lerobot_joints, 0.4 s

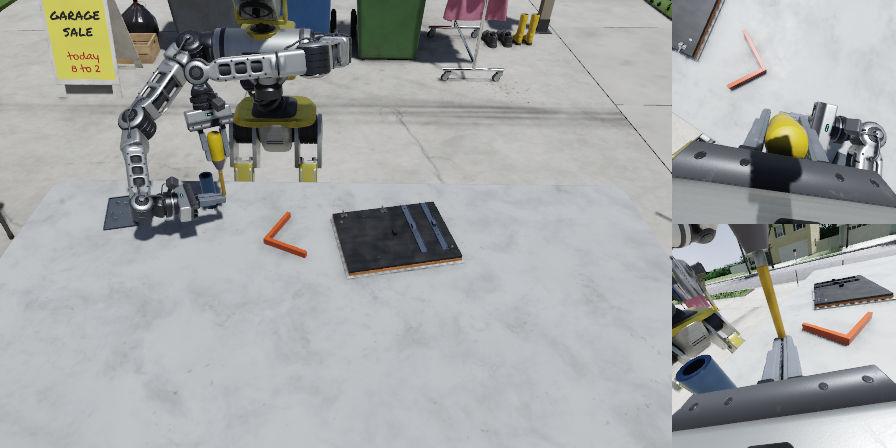R joints 61 30 -77 48 -29 93 -109, 466 -98 96, -41 90 -16, 91 42 0, 2. L joints 108 -8 -95 73 -91 94 -76, 469 -84 244, 33 15 -93, 42 -91 0, 37. Torso joints 356. Base. Camera 1570 227 978, -75 0 -66, -1 100 0
{"right_j1.pos": 61.2, "right_j2.pos": 29.5, "right_j3.pos": -76.8, "right_j4.pos": 48.2, "right_j5.pos": -28.9, "right_j6.pos": 92.9, "right_j7.pos": -108.6, "right_grip.pos": 2, "left_j1.pos": 108.2, "left_j2.pos": -7.5, "left_j3.pos": -95.0, "left_j4.pos": 72.9, "left_j5.pos": -91.3, "left_j6.pos": 93.9, "left_j7.pos": -76.1, "left_grip.pos": 34, "t1.pos": 355.6, "forward.pos": 0.0, "left.pos": 0.0, "turn_left.pos": 0.0}

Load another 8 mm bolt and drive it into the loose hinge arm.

{"right_j1.pos": 61.1, "right_j2.pos": 29.4, "right_j3.pos": -76.6, "right_j4.pos": 48.1, "right_j5.pos": -28.6, "right_j6.pos": 93.2, "right_j7.pos": -108.6, "right_grip.pos": 13, "left_j1.pos": 108.0, "left_j2.pos": -7.4, "left_j3.pos": -95.2, "left_j4.pos": 73.4, "left_j5.pos": -91.5, "left_j6.pos": 93.5, "left_j7.pos": -75.7, "left_grip.pos": 25, "t1.pos": 355.7, "forward.pos": 0.0, "left.pos": 0.0, "turn_left.pos": 0.0}
